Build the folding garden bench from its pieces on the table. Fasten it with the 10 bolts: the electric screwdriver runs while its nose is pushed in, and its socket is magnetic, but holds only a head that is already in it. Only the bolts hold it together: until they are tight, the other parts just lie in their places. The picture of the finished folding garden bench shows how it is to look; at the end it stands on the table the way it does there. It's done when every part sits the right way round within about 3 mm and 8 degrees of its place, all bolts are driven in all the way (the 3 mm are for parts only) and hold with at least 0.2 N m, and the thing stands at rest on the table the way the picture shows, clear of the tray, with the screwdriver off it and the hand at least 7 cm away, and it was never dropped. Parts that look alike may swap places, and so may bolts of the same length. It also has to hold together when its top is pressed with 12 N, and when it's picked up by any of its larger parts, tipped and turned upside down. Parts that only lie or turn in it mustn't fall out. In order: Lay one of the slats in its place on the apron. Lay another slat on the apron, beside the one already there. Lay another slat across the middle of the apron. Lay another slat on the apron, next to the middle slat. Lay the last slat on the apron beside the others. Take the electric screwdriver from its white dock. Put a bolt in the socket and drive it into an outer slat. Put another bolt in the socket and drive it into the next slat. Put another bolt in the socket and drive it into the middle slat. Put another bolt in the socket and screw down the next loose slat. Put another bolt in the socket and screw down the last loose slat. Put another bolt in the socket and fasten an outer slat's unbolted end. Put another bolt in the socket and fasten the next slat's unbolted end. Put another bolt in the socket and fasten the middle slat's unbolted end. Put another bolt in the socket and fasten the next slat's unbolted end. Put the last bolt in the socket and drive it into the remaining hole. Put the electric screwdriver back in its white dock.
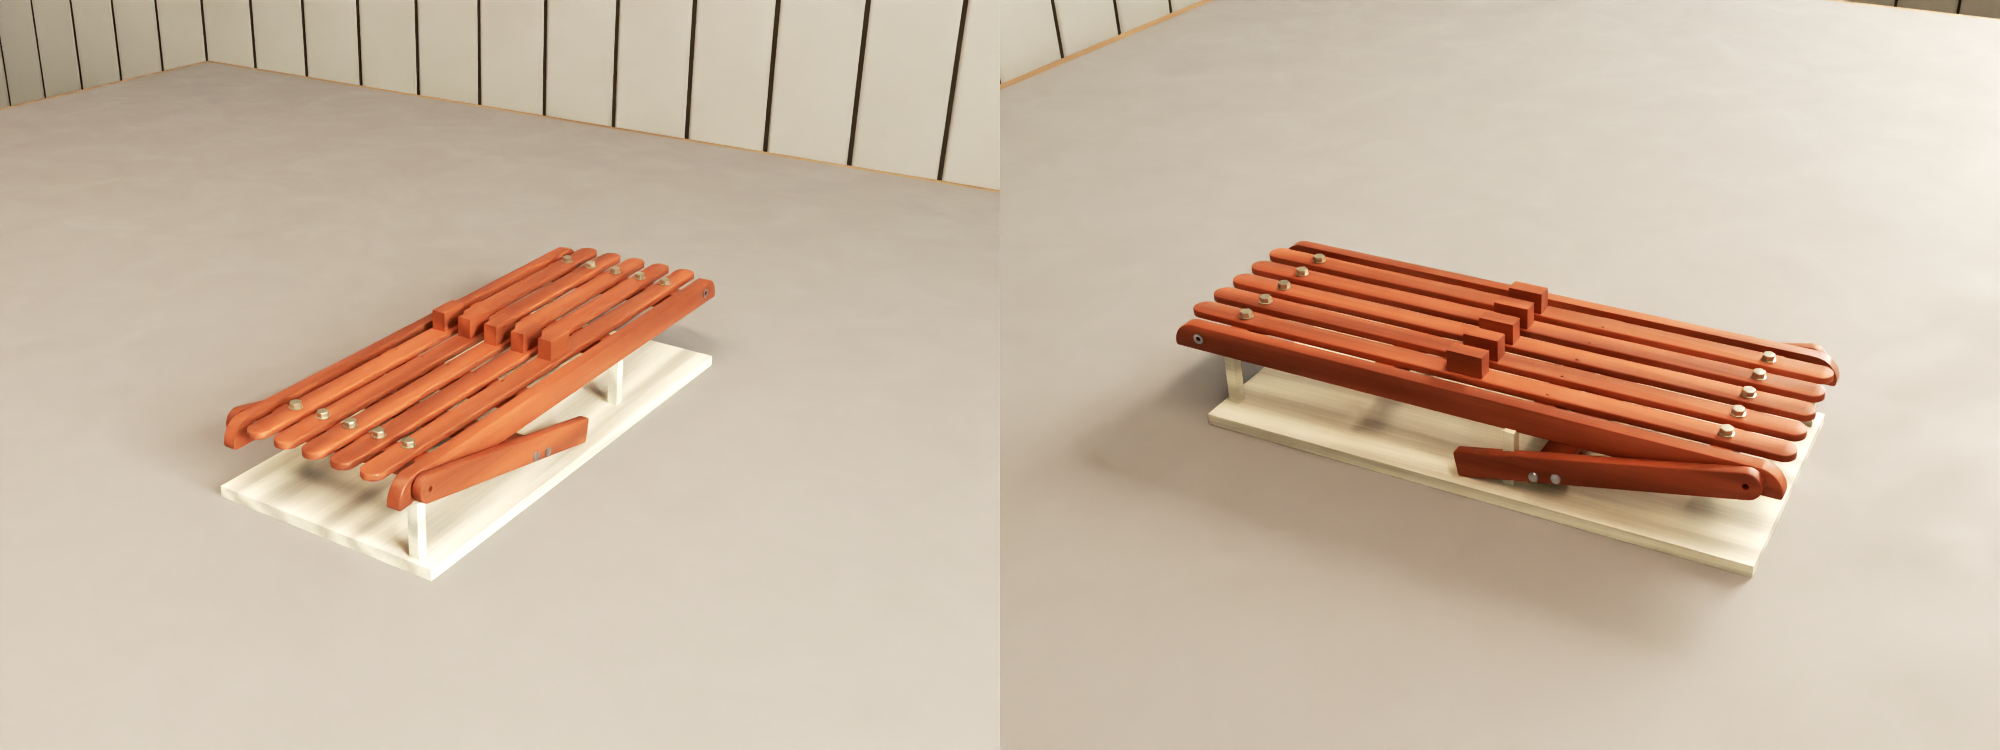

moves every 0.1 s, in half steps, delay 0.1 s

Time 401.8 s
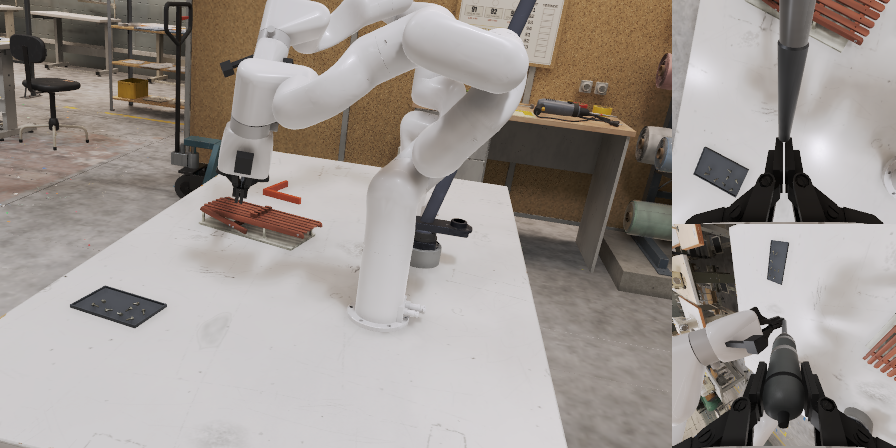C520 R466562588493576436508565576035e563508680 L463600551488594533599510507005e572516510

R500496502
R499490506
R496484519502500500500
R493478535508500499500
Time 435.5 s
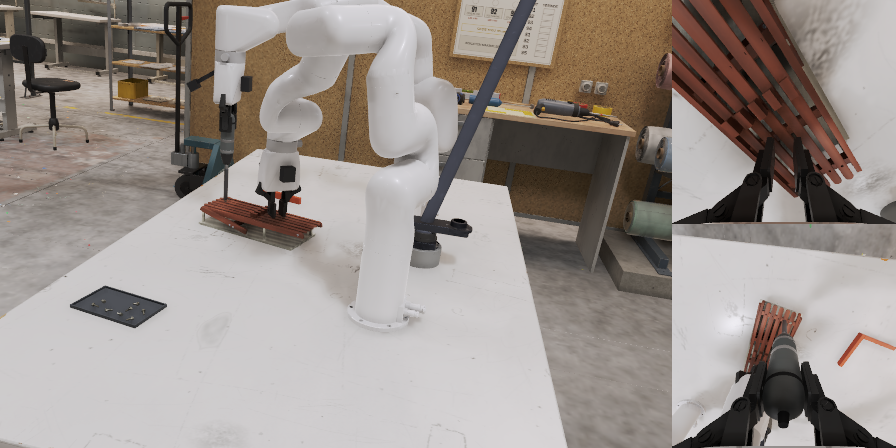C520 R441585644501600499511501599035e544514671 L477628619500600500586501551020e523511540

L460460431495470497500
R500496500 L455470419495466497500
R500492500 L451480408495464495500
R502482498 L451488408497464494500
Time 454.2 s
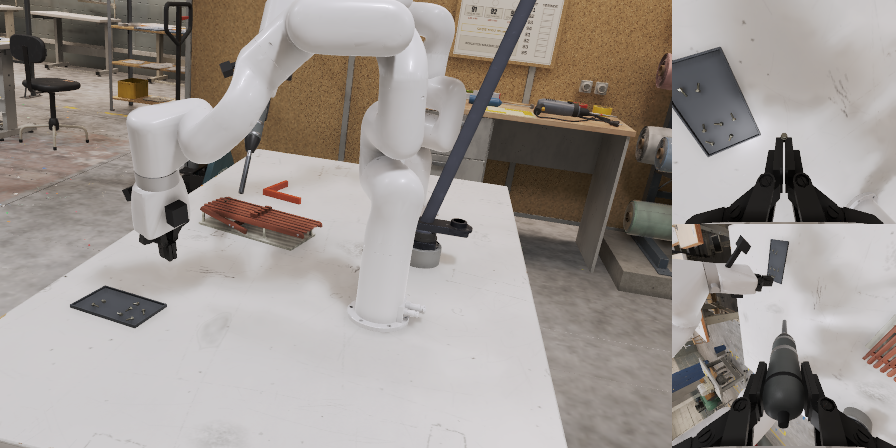C520 R466562588493576435508565576035e562508680 L436622523506596528567475570002e523509521

L525492521514536500500
L525490521514534500500
L525490521512536500500
L525490521512536498500
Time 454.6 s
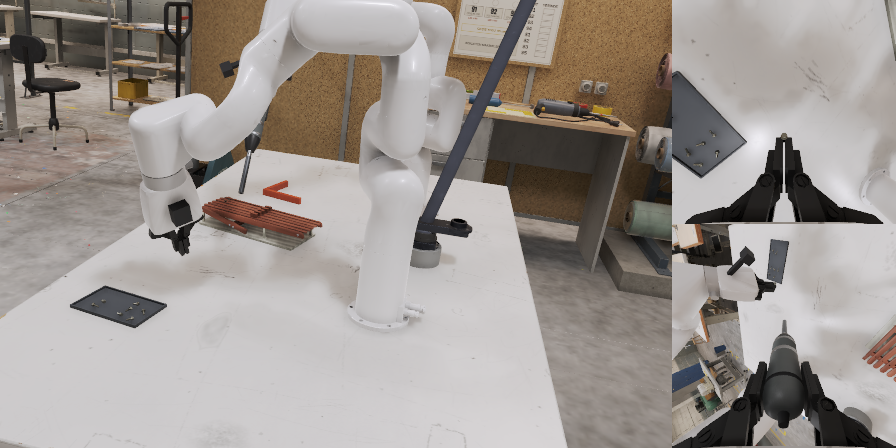C520 R466562588493576435508565576035e562508680 L442620528514592535585470544002e524509522

L525492523512536496500
L523490523514536496500
L525492521514536496500
L523488519514536496500
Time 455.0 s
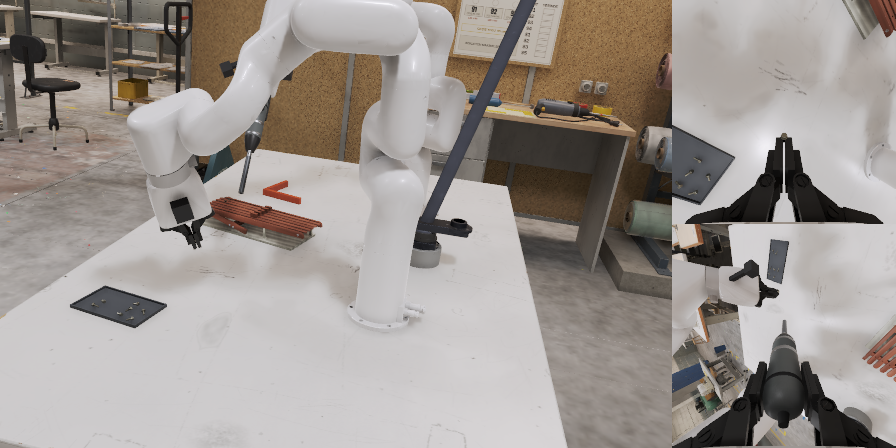C520 R466562588493576435508565576035e562508680 L447618532526589538592466517002e522509522

L523490521511534494500
L523490521511536492500
L521488521511536492500
L521488521509536493500
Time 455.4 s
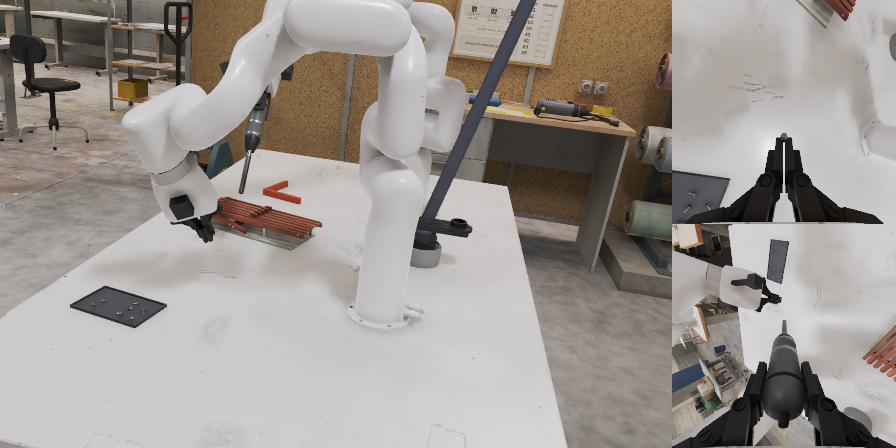C520 R466562588493576435508565576035e562508680 L451616536537585537592462494002e520510522

L521488523509536491500
L521486523509536491500
L521486521509536491500
L519484522509536491500
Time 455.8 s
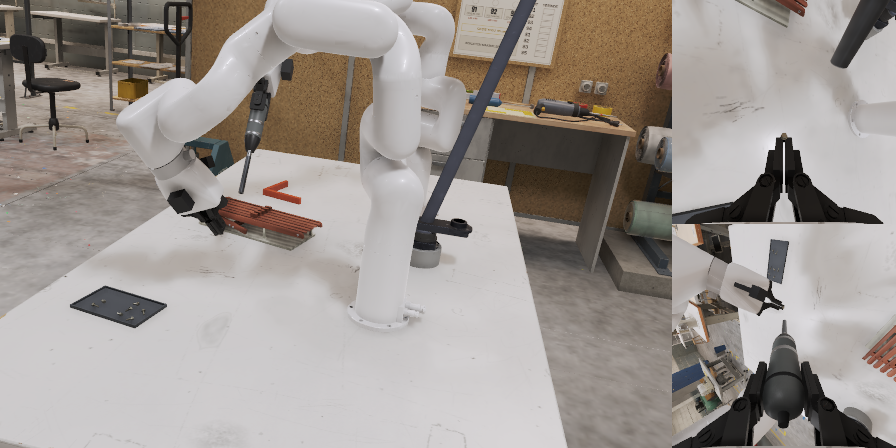C520 R466562588493576435508565576035e562508680 L456613541551580532585459468002e516511522

L517484520509536489500
L513482518507530489500
L509480521505526491500
L506480517503518494500
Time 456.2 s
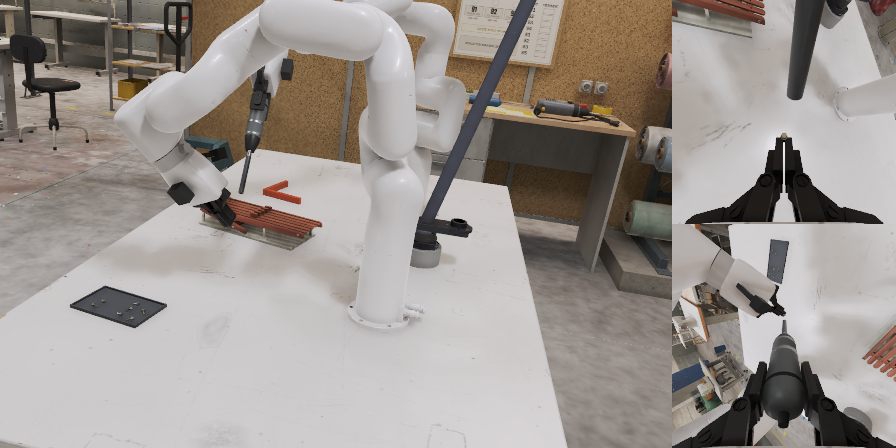C520 R466562588493576436508565576035e562508680 L459609545563574522571456446002e512512523

L504484514501512496500
L501490510
L501494506
hold
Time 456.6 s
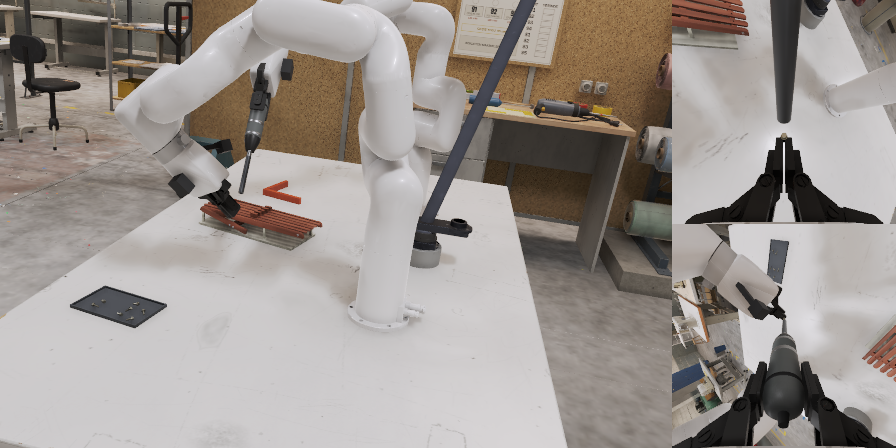C520 R466562588493576435508565576035e562508680 L460606548566573518566454440002e511513524

hold
L500500500
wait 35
L500498502
L499492506
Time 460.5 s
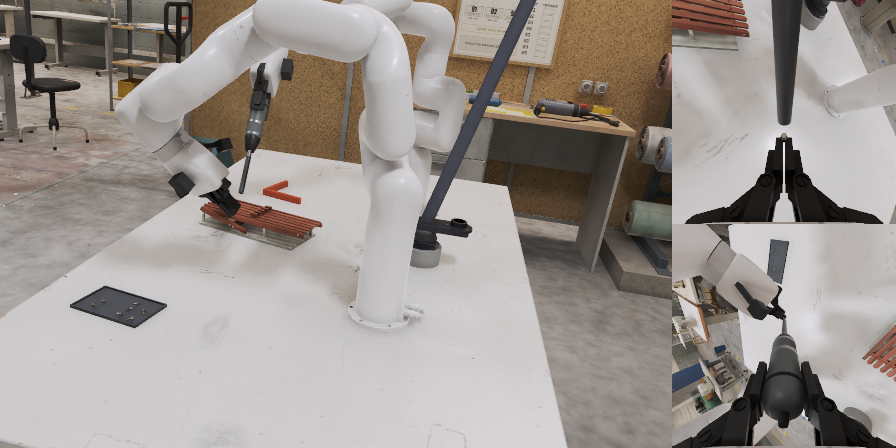C520 R466562588493576435508565576035e562508680 L460606548566573518566454440002e511513524

L499488508498502500500
L499486510
L501488510
L499488510
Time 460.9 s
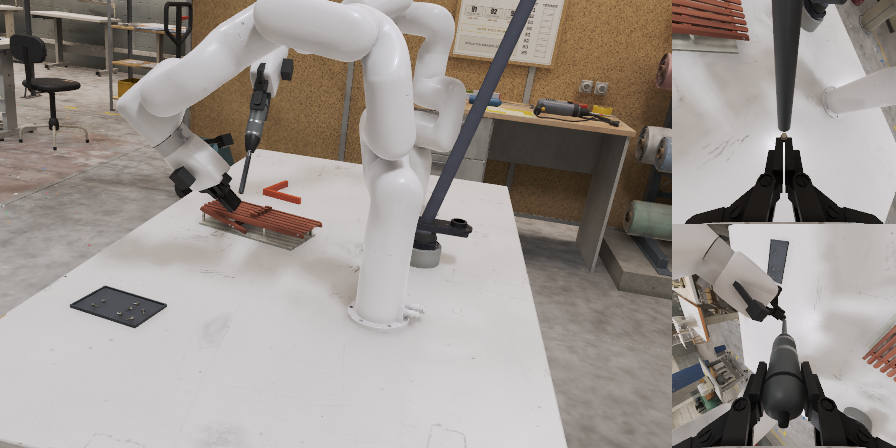C520 R466562588493576435508565576035e562508680 L460604550566573517566454440002e512512524

L501488510500502500500
L501488508
L501492506
L501494506
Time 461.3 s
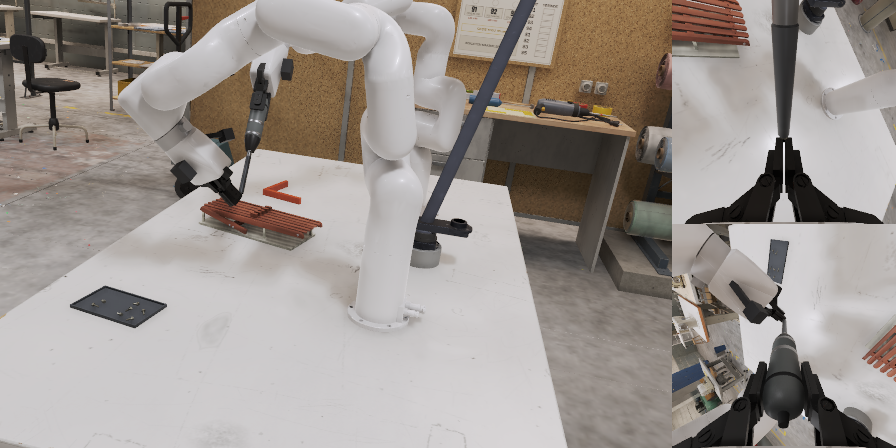C520 R466562588493576435508565576035e562508680 L460602552566573516565454440002e512512525

hold
L501496504500500500500
hold
hold
hold
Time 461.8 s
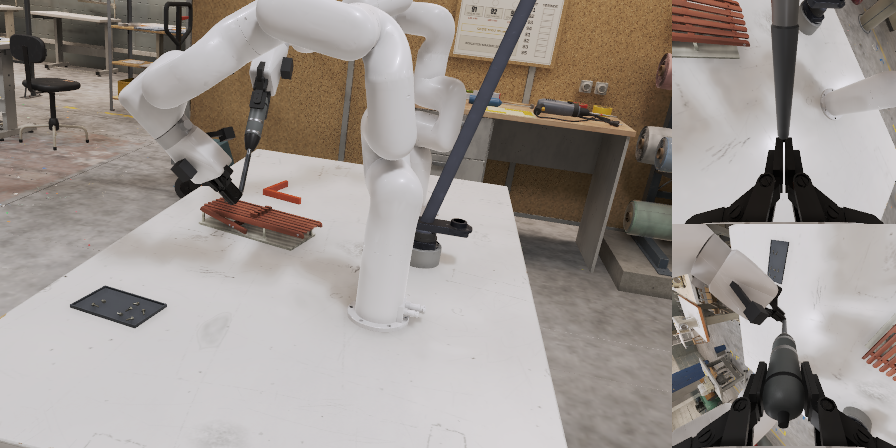C520 R466562589493576435508565576035e563508680 L460601552566573516565454440002e513512525

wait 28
L498500502
L498504500
hold
hold
hold
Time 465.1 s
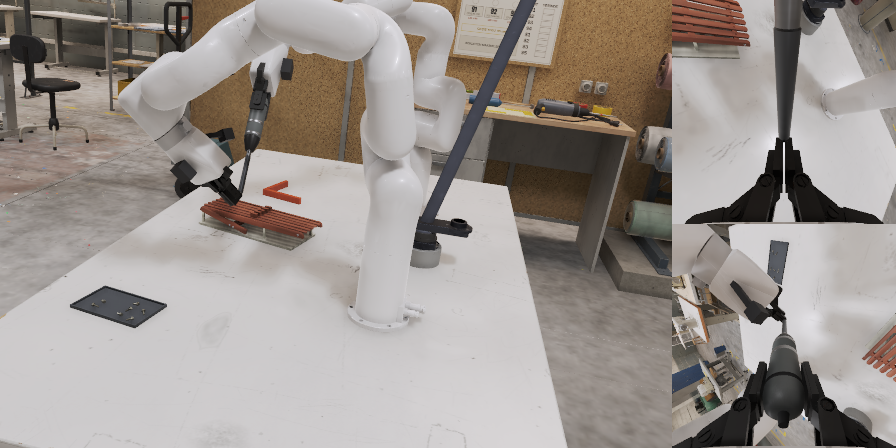C520 R466562588493576435508565576035e563508680 L460602552566573516565454440002e512512525

L500498498
L500496500
L500496502
hold
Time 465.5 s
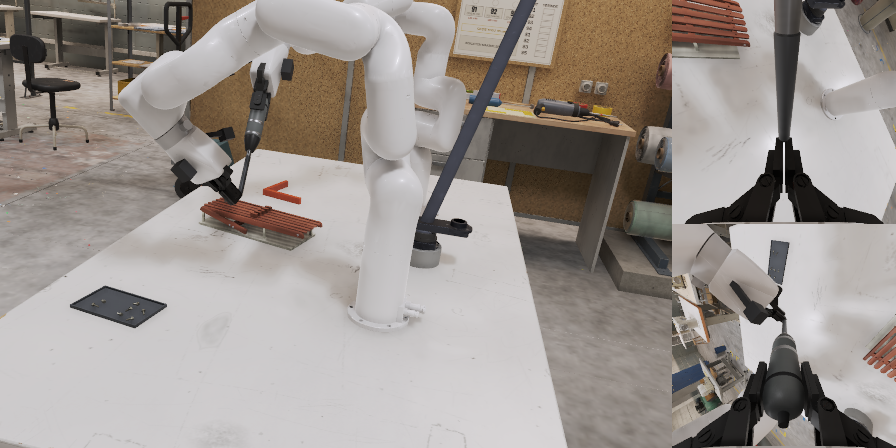C520 R466562588493576435508565576035e563508680 L460601552566573516565454440002e512512525

hold
hold
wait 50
L500500502500500500514
L500500502500500500504
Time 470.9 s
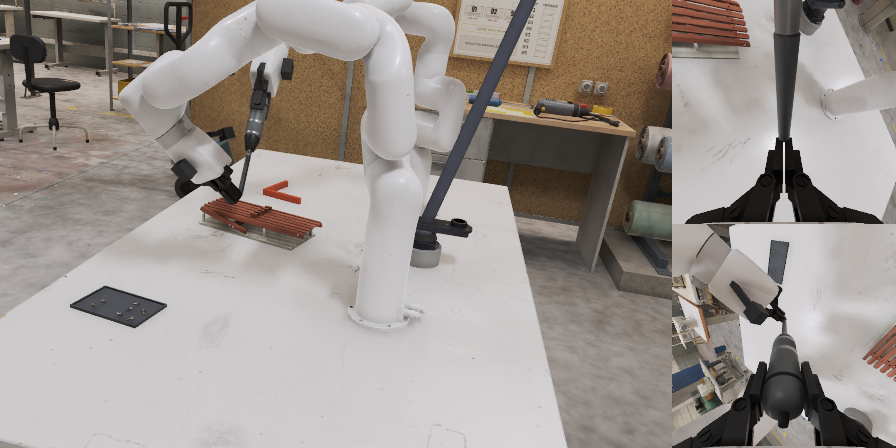C520 R466562588493576435508565576035e563508680 L460601552566573516565454440005e513512525

hold
hold
hold
hold
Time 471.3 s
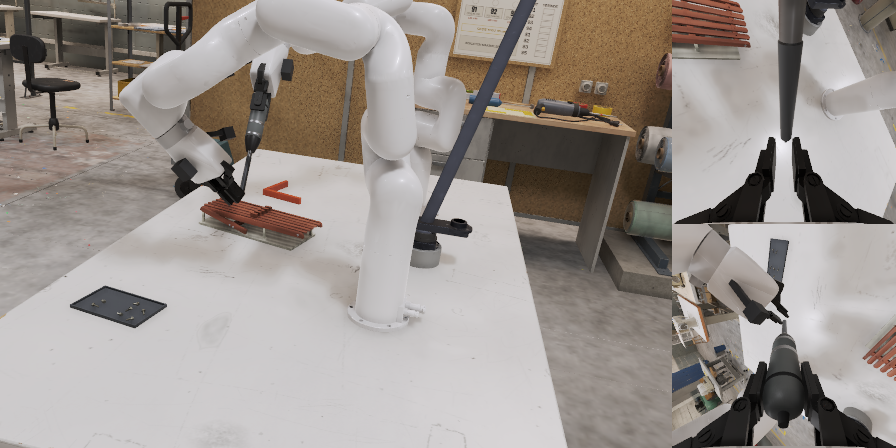C520 R466562588494576436508565576035e562508680 L460601553566573516565454440009e513512525

hold
R501496504 L500502498
R499492508 L499506496500498500500
R497484523504500499500 L495514495500492502500
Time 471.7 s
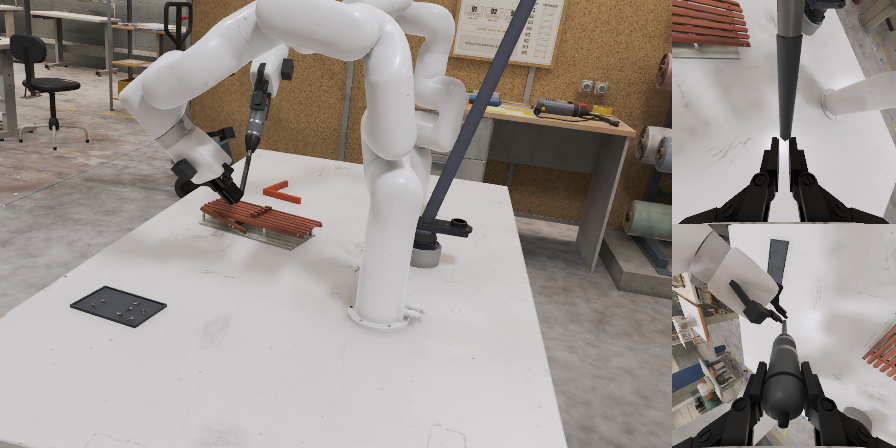C520 R467562589494576435508565576035e563508680 L460602552566573516566454440010e512512525

R491476538508500499500 L491520495499486504500
R482472559516500498500 L488524504497480506500
R472478576524500497500 L486526514497474508510
R458492592530500496500 L487526526495466511500
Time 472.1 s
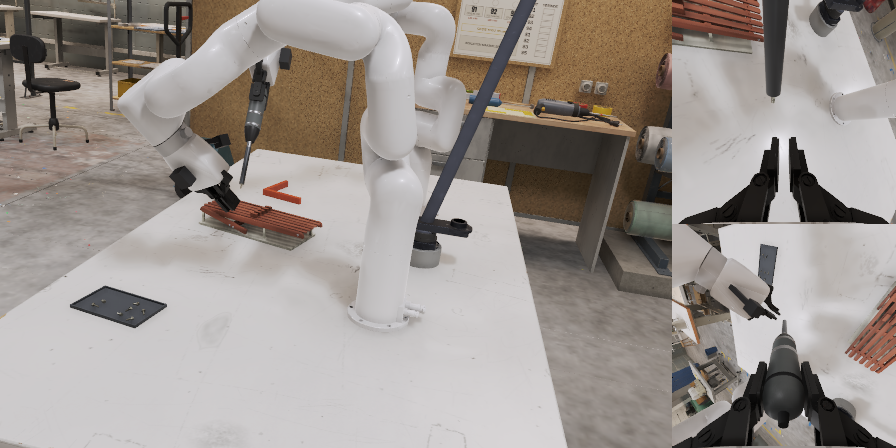C520 R463558600495583445509555583035e562508681 L458607553561576524575456450010e513512524

R447502602534500497500 L489522536495462511500
R445518600536500495500 L492516545495464511500
R444526594536500495500 L496512545493464511500
R444538590536500495500 L498508547491462511500
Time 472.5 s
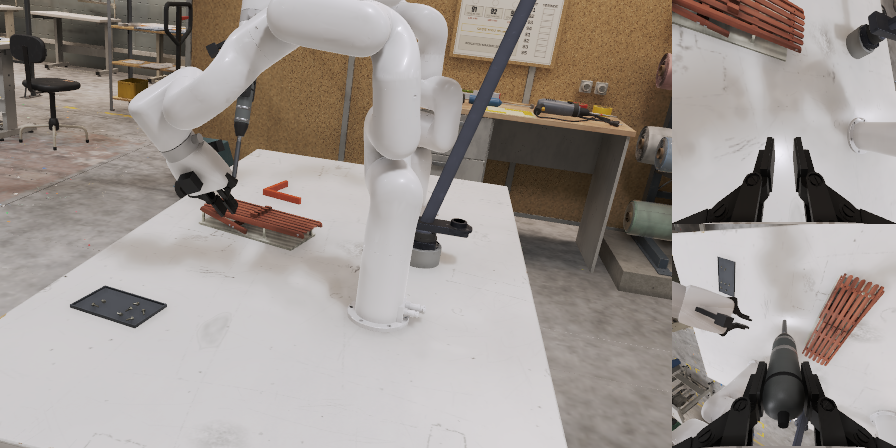C520 R451561623498596471510529595035e554510677 L456611563545582535589460478020e519510525

R445544586536500497500 L500508546491462511500
R452552575534500497500 L502508548493464509500
R458558562530500496500e462520471 L505506550493464509500
R470556544522500497500 L504506548491462509500
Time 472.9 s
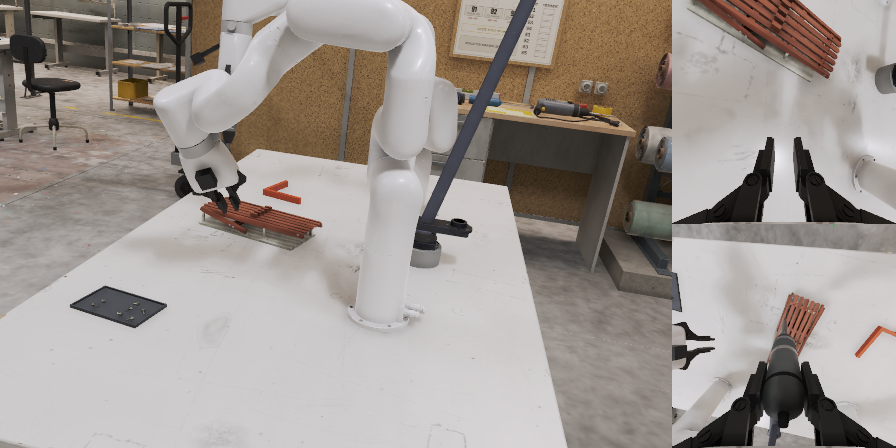C520 R441573638500600493511507599035e544514672 L456612572530586541594465505020e528508527

R483544524514500498500 L506506548489462510500
R491526509508500501500 L506506546489462508500
R498518502 L508506545491464505500
R500506500 L510504547489464506500
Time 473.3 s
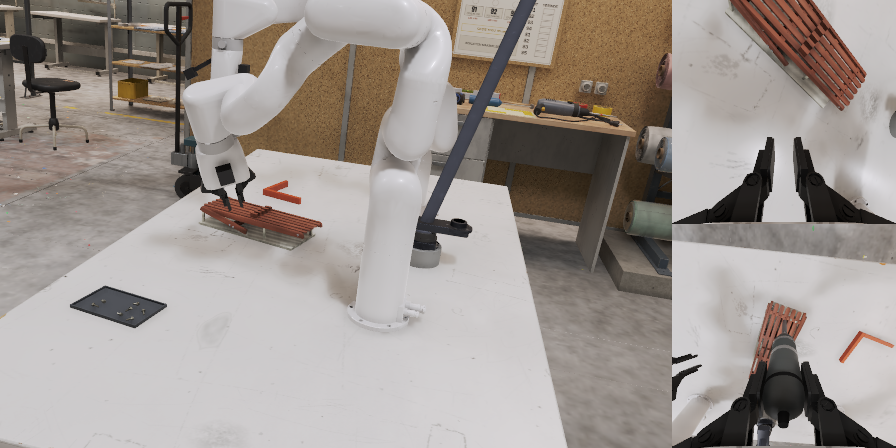C520 R439578640500600498511502599035e542515670 L457614582515590540590471532020e536507528

L512506547489464506500
L512504545489464506500
L514506545488462504500
L514504543488464502500
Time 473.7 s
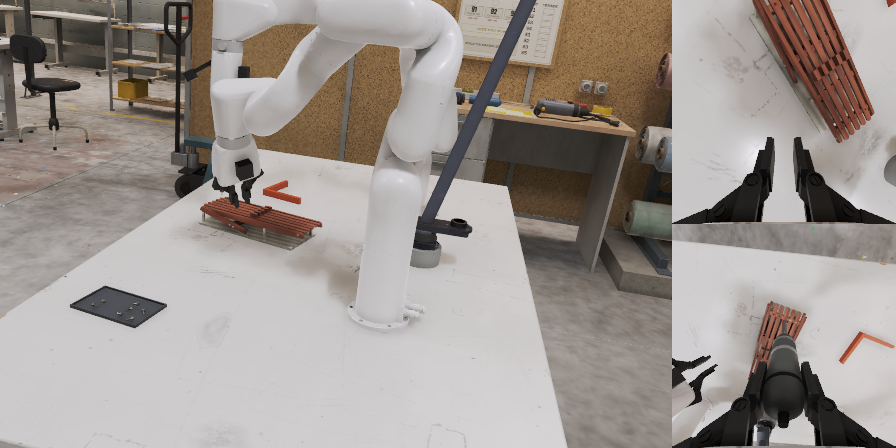C520 R439578640500600498511502599035e542515670 L459614590504594535580476555020e541507530

R500498500502500500500 L518508544488464500500
L516506542488464502500
L518506542488464500500
L518506542490462499500
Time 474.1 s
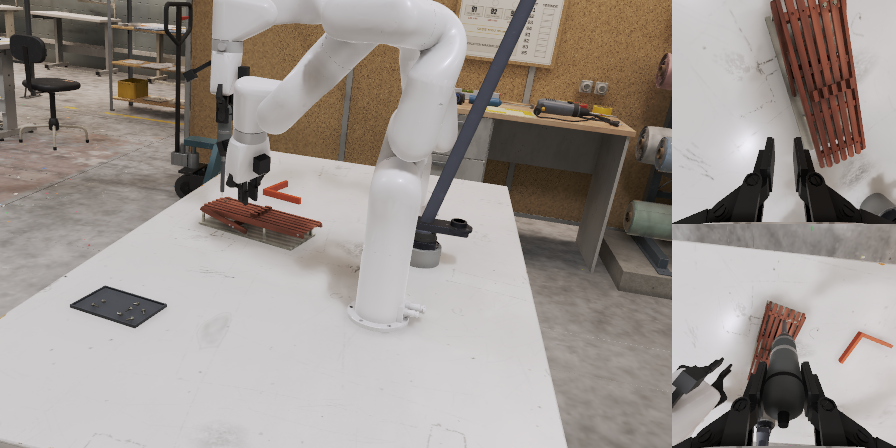C520 R439578640501600499511501599035e542515669 L463616599496596526563482576020e541507531

L518508542490462497500
L518508540490464497500
L520510540489464495500
L521512537489464495500
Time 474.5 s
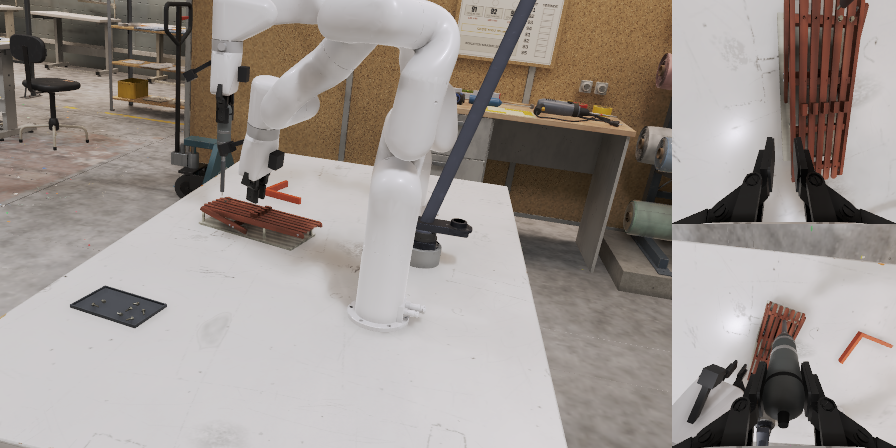C520 R439578640501600499511501599035e542515669 L467618609493598516537488592020e537508533

L523512537489462495500
L525512539489462495500
L525516535491464493500
L526520531491464491500
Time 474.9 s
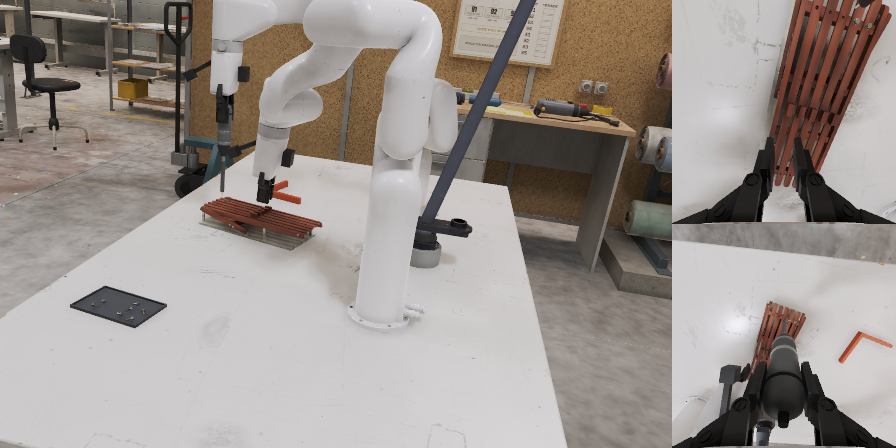C520 R439578640500600499511501599035e542515669 L472621616493599508514493599020e527509535

L526524527491464491500
L525526523493466493500
L520530515495470493500e455514510
L515528510497478494500
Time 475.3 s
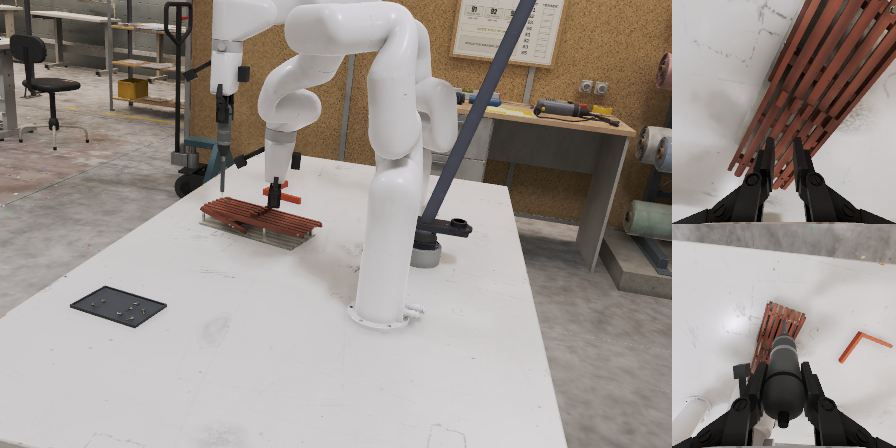C520 R439578640500600499511501599035e542515669 L477626621498600501489499599020e517512538

L508524503497486496500
L506516503498492498500
L500510500
L500506502
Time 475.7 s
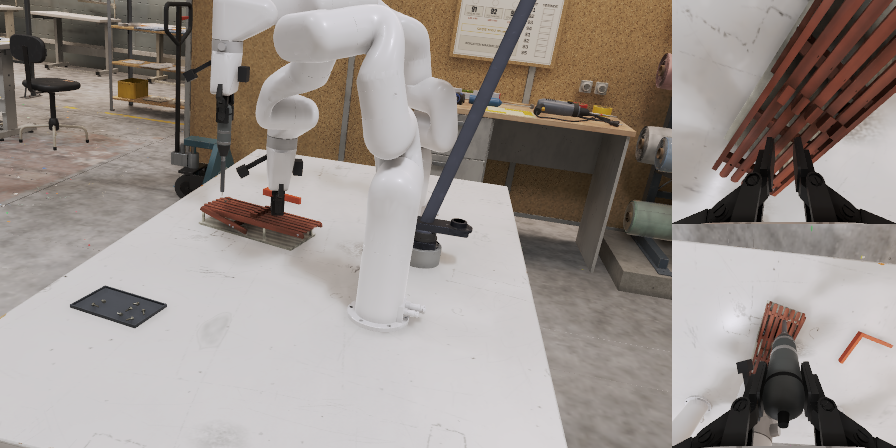C520 R439578640501600499511501599035e542515669 L478630621500600499482501598020e513513539

L500510500
L500512500
L500512500
L498510500
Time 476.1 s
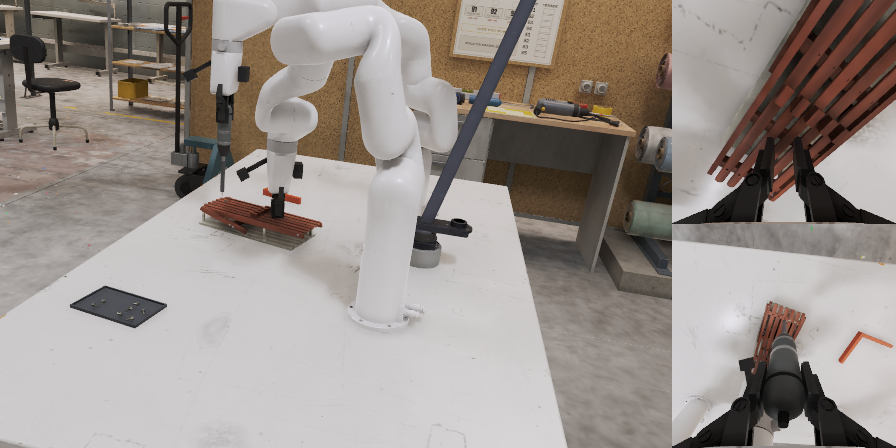C520 R439578640501600499511501599035e542515669 L478632621500600499482501598020e512514540

L500508500
L504508497
L503512495
L505512495
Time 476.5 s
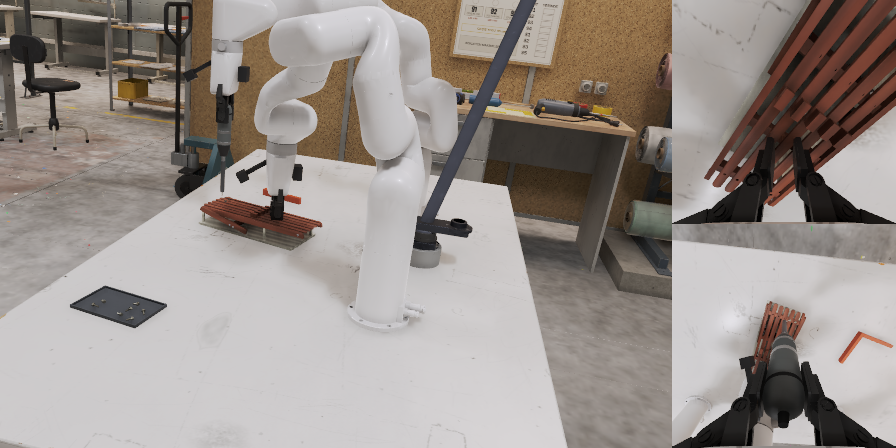C520 R439578640501600499511501599035e542515669 L478633621499600500481500598020e511514540

hold
hold
hold
hold
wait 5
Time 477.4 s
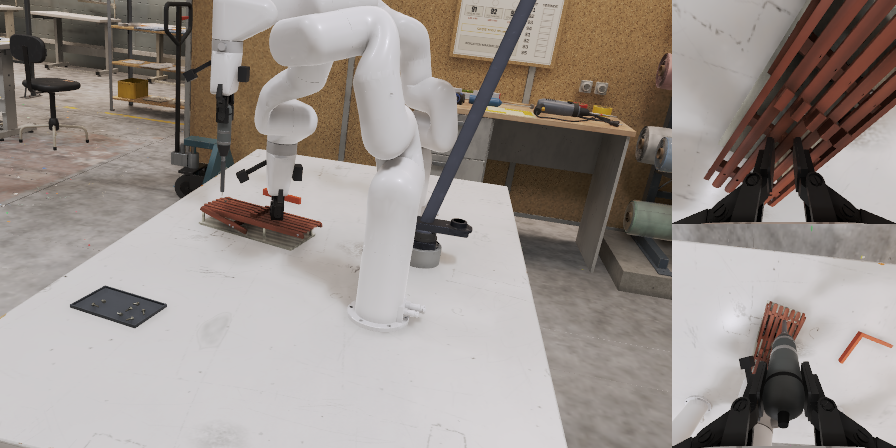C520 R439578640501600499511501599035e542515669 L478633621499600500481500598020e511514540

hold
hold
hold
hold
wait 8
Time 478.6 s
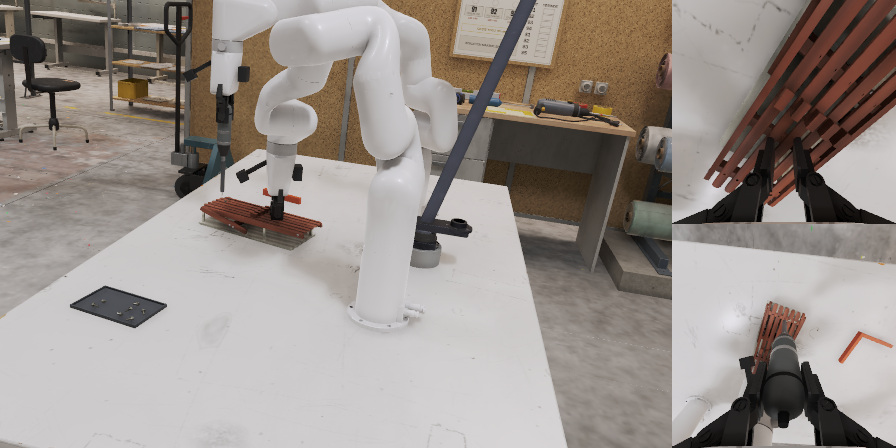C520 R439578640501600499511501599035e542515669 L478633621499600500481500598020e511514540

hold
hold
hold
hold
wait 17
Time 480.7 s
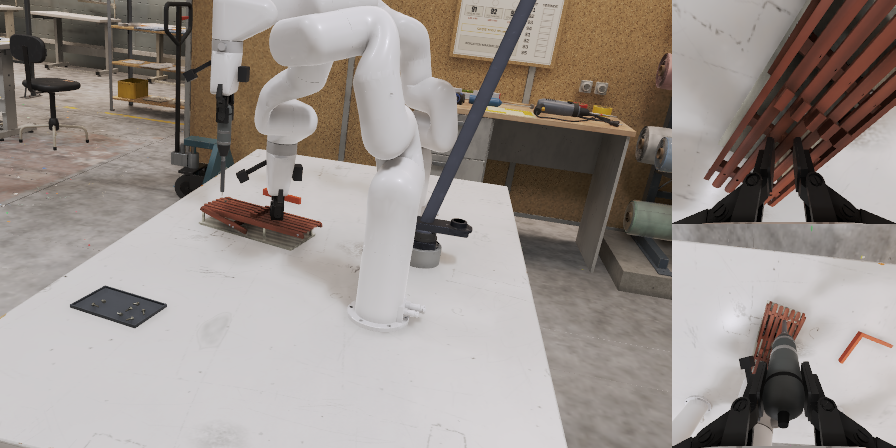C520 R439578640501600499511501599035e542515669 L478633621499600500481500598020e511514540

hold
hold
hold
hold
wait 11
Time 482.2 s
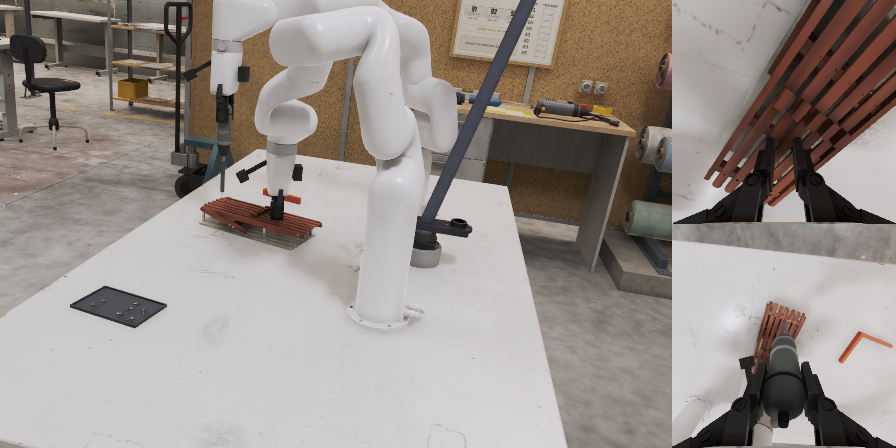C520 R439578640501600499511501599035e542515669 L478633621499600500481500598020e511514540

hold
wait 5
R500504500
R500514500
R500520498
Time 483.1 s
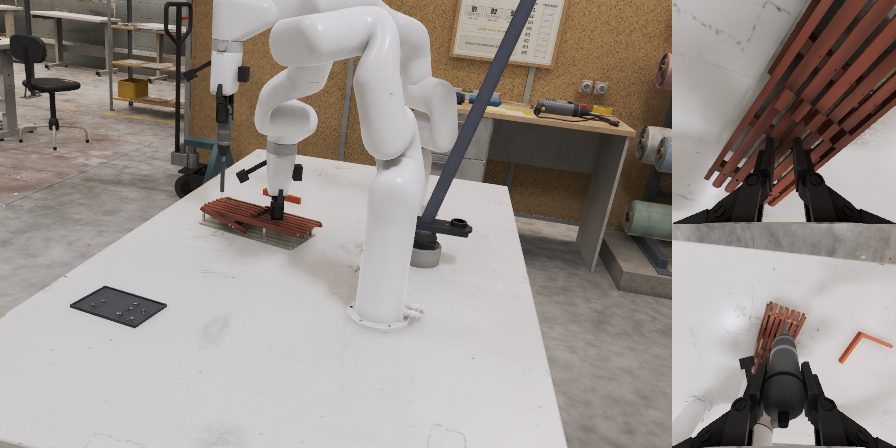C520 R439580640501600499511501599035e542515669 L478633621499600500481500598020e511514540

R500516498
R500512498
R498508500
R500504500
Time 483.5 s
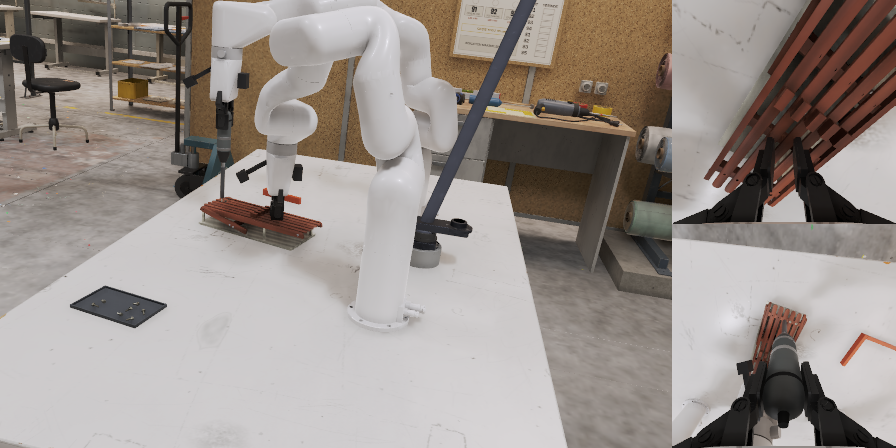C520 R439583640500600499511501599035e542516669 L478633621499600500481500598020e511514540

R500504502
R500504500
R500502500
R500502500
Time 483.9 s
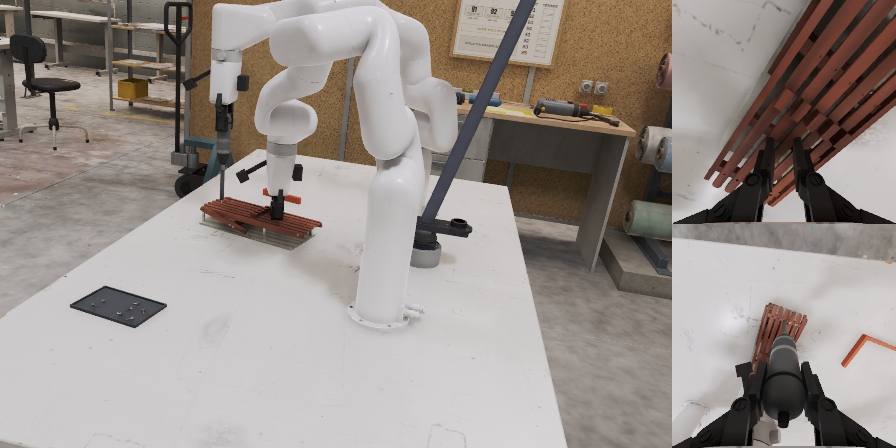C520 R439584640501600499511501599035e542516669 L478633621499600500481500598020e511514540

hold
hold
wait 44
R500500500
R500502500
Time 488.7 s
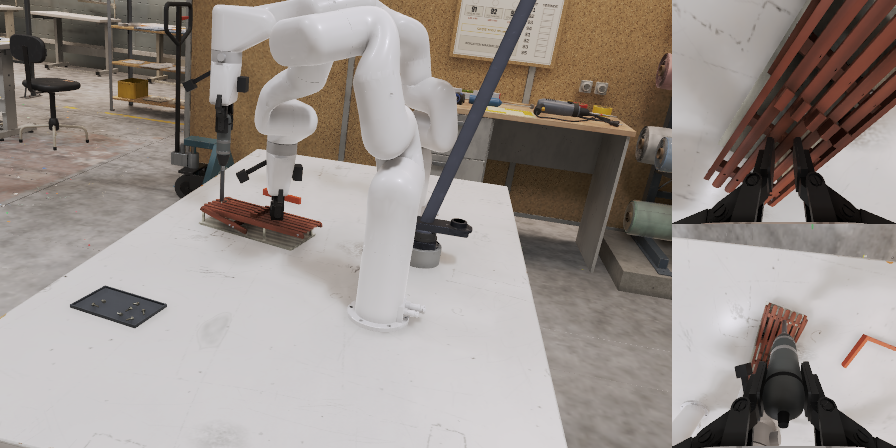C520 R439585640501600499511501599035e542516669 L478633621499600500481500598020e511514540

R500504500
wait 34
R500502500
hold
R500506500
R500508500
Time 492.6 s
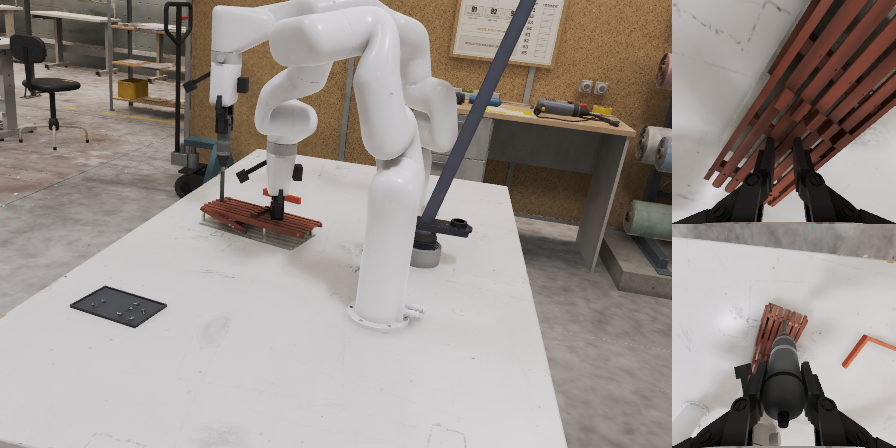C520 R439585640501600499511501599035e542516669 L478633621499600500481500598020e511514540

R500510500
R500510500
R500512500
hold
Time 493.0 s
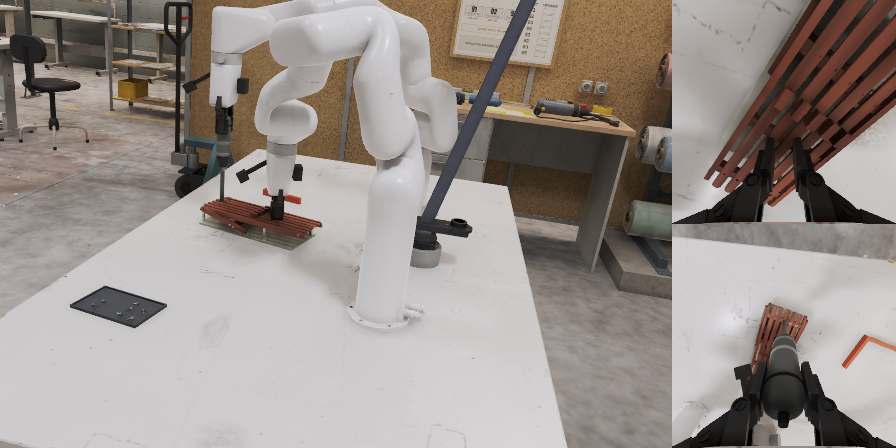C520 R439586640501600499511501599035e541516669 L478633621499600500481500598020e511514540

hold
R502510500
hold
hold
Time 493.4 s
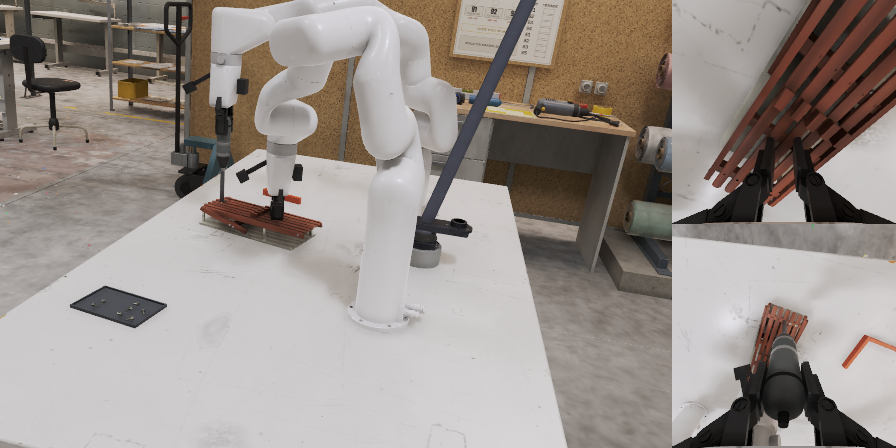C520 R439586640501600499511501599035e542516669 L478633621499600500481500598020e511514540

R500510500
hold
hold
hold
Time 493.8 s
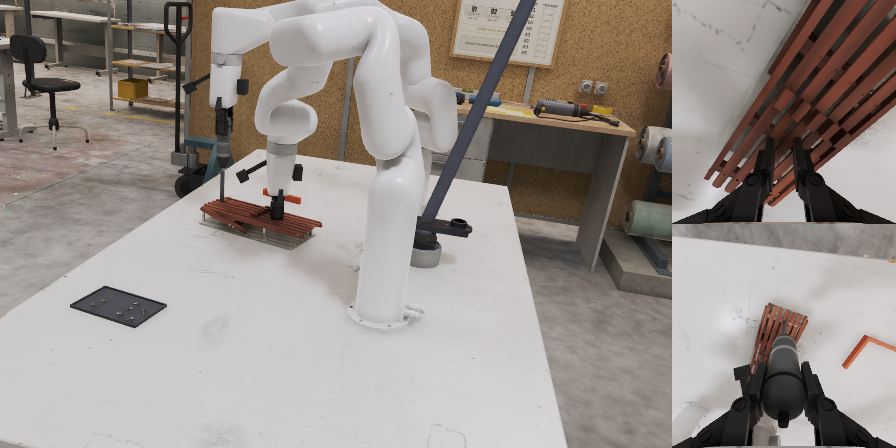C520 R439586640501600499511501599035e541516669 L478633621499600500481500598020e511514540

R502510500
hold
hold
R500510500
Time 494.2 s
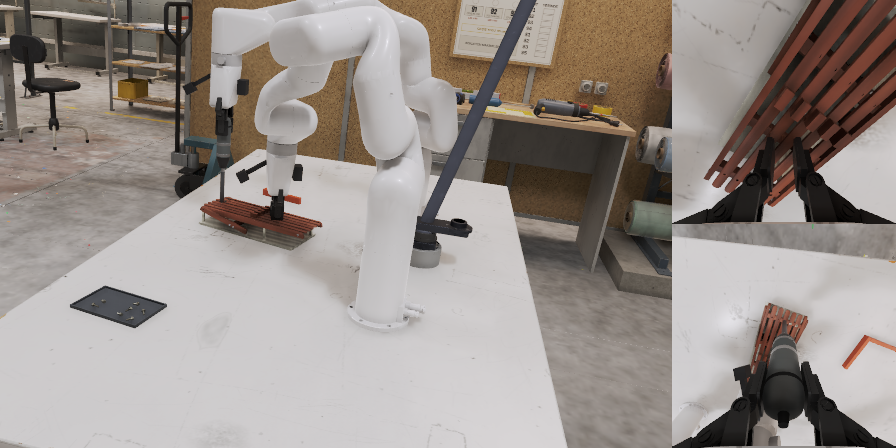C520 R439586640501600499511501599035e542516669 L478633621499600500481500598020e511514540

hold
hold
R502510500
hold
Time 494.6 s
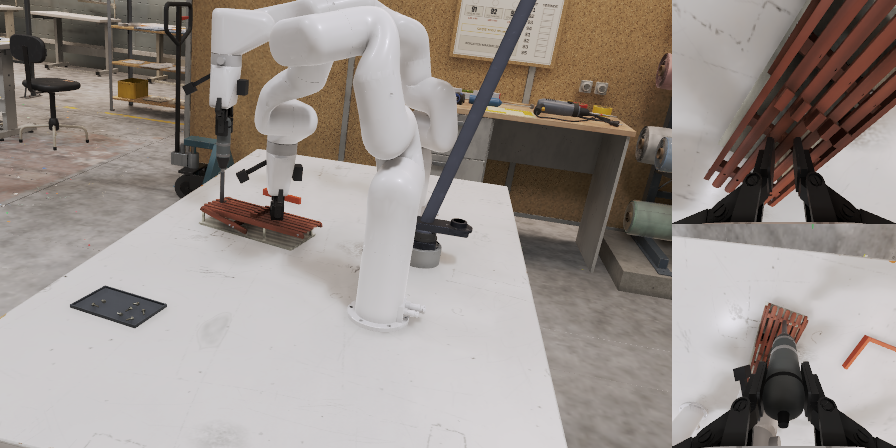C520 R439587640501600499511501599035e541516669 L478633621499600500481500598020e511514540

hold
R500510500
hold
hold
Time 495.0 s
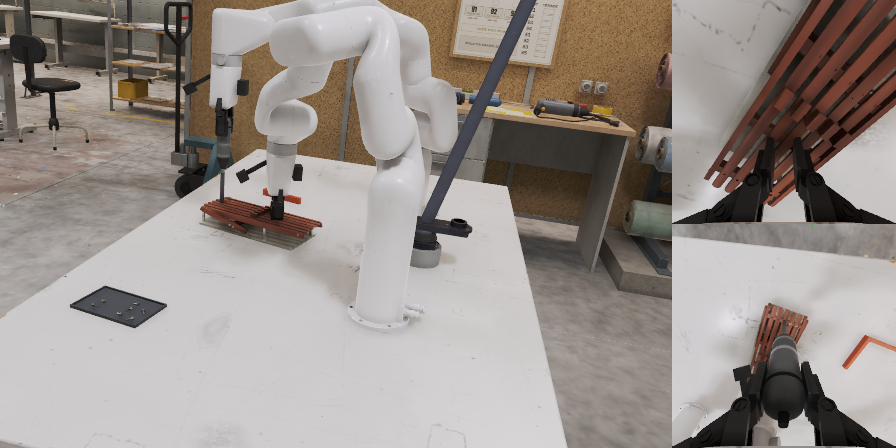C520 R439587640501600499511501599035e541516669 L478633621499600500481500598020e511514540

R500510500
hold
hold
R502510500
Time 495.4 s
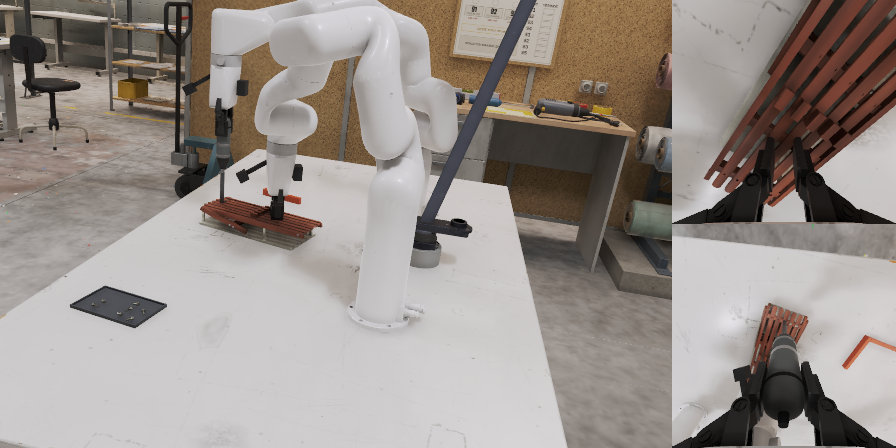C520 R439587640501600499511501599035e541516669 L478633621499600500481500598020e511514540

hold
hold
R500510500
hold
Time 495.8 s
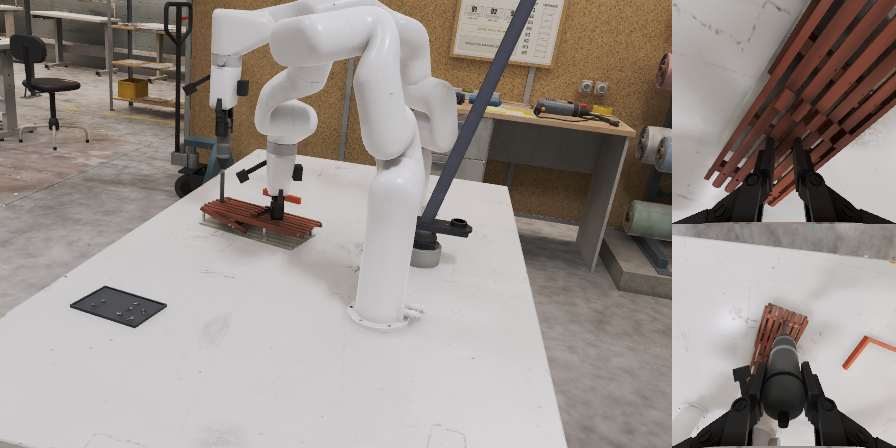C520 R439587640501600499511501599035e541516669 L478633621499600500481500598020e511514540

R500504500
R502494500
R502494500
hold
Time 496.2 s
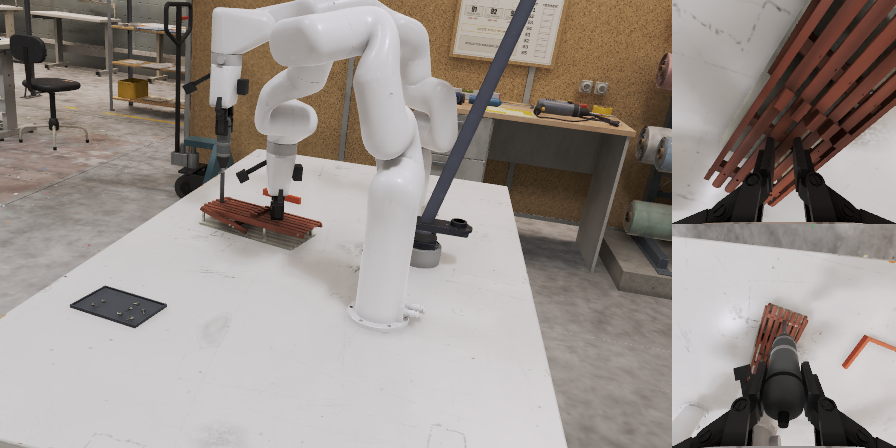C520 R439586640500600499511501599035e542515669 L478633621499600500481500598020e511514540

hold
hold
R500498500
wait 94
R500496500
R500490500
R500486500
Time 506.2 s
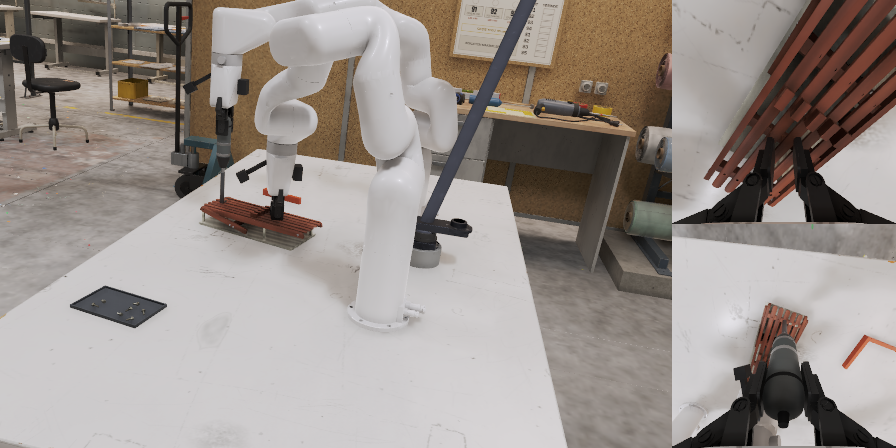C520 R439586640500600499511501599035e542515669 L478633621499600500481500598020e511514540

L503508494
L503500494
L503484490500498498500
L496466486500492498500
